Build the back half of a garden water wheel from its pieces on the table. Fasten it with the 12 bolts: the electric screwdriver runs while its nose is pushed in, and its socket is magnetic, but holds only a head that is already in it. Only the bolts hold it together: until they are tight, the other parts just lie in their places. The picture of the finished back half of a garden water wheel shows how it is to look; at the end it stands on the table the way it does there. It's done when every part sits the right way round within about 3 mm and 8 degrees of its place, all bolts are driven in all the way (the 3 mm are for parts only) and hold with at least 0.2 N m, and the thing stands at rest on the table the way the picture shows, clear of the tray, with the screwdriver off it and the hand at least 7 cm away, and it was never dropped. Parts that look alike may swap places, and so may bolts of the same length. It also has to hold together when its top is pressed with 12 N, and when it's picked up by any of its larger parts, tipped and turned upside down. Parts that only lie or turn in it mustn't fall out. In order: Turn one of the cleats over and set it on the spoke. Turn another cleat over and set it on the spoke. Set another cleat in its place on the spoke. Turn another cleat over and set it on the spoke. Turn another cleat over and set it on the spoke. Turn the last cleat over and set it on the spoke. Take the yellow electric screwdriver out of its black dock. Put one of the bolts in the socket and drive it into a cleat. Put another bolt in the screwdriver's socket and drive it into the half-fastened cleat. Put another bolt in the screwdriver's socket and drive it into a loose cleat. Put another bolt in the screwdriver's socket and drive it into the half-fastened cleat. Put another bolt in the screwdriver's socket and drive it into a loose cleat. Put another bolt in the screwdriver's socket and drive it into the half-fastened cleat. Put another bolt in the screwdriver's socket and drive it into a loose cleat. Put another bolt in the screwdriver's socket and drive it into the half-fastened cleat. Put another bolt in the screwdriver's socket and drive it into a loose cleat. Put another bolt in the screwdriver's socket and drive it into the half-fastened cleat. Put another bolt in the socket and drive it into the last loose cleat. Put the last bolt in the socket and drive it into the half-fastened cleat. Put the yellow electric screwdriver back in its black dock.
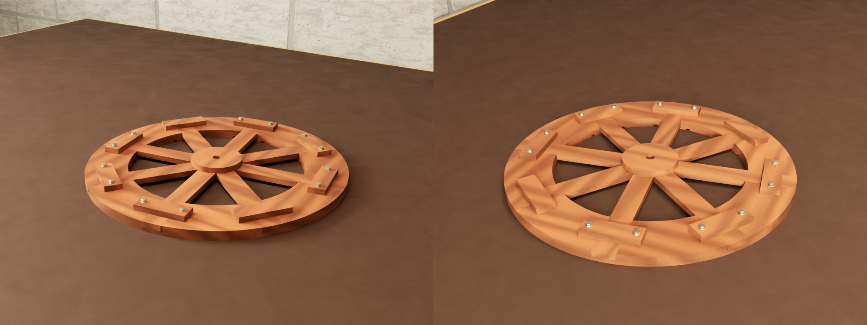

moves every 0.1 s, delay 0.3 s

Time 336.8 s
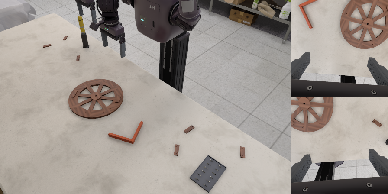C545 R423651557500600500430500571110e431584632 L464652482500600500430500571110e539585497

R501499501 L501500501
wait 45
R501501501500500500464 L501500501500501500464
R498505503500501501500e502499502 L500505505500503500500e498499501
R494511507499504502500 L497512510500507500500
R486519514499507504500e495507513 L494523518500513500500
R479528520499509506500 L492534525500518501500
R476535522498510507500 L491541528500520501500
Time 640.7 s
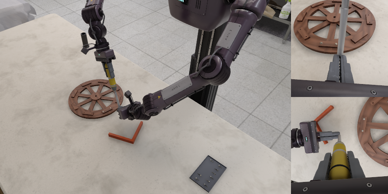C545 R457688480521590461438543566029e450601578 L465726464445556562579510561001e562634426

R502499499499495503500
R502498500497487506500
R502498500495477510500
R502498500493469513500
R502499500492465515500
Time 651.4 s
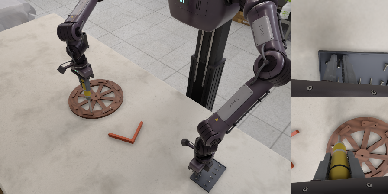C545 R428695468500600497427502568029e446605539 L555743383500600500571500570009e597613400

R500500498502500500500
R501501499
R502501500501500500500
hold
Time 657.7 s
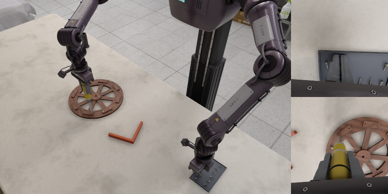C545 R428699467500600501427500568029e447605533 L555743383500600500571500570001e597613400

R501503503
L500498501
L500495500
L500492500
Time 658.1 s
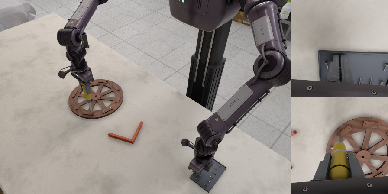C545 R428699467501600501427500568029e447605533 L555743383500600500571500570001e597613400

L499488501
R501504502 L499486502
L500488502
L500493501
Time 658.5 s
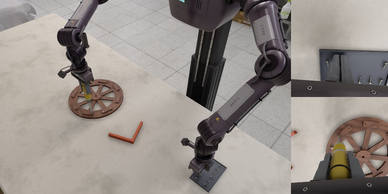C545 R428699467501600501427500568029e447605533 L555741383500600500571500570001e599611400

hold
R500504502
hold
hold
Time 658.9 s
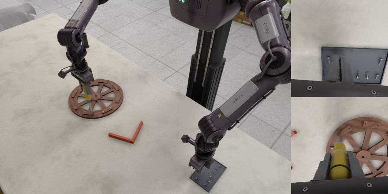C545 R428699467500600501427500568029e447606533 L555737383500600500571500571001e600609399

hold
hold
R501503502
R501504501
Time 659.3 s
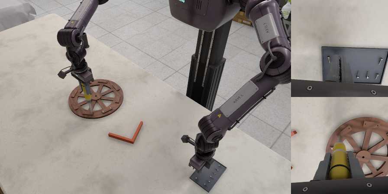C545 R428700467501600501427500568029e447606533 L555737383500600500571500570001e600609399

hold
hold
hold
hold
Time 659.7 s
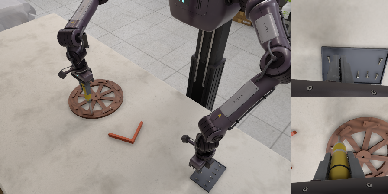C545 R428700467500600501427500568029e447606533 L555737383500600500571500570001e600609399

R501503502
hold
hold
hold
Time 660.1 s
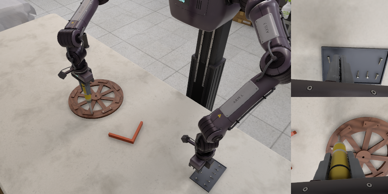C545 R428700467500600501427500568029e447606533 L555737383500600500571500570001e600609399

hold
R501504502
hold
hold
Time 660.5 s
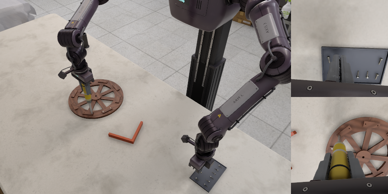C545 R428700467500600501427500568029e447606533 L555737383500600500571500570001e600609399

hold
hold
R501504502
hold
